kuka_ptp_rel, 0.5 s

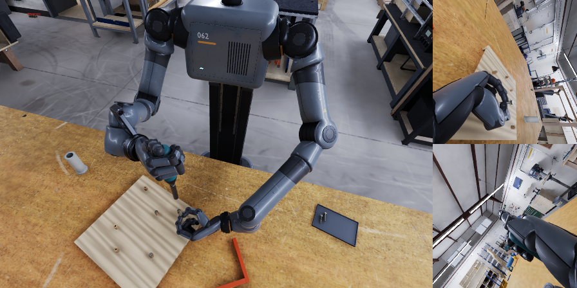R joints 17 16 -9 116 98 -47 39, 527 22 1202, -33 92 23, 94 30 13, 0, tips 69 94 79, 24 43 83, 6 39 78, -12 33 71. L joints 31 33 -48 73 136 -39 16, 548 -33 868, -31 -95 9, -84 32 44, 0, tips 17 -39 107, 24 -52 109, 6 -44 70, -13 -41 62. Torso joints 706. Base. Camera 780 136 1542, -63 -15 -76, -25 97 2

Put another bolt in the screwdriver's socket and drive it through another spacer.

R: PTP_REL {A1 4.40, A2 -1.36, A3 3.06, A4 -15.17, A5 15.74, A6 -19.51, A7 -12.34}
L: PTP_REL {A1 2.32, A2 0.05, A3 -1.21, A4 -1.87, A5 -0.78, A6 -3.49, A7 1.28}
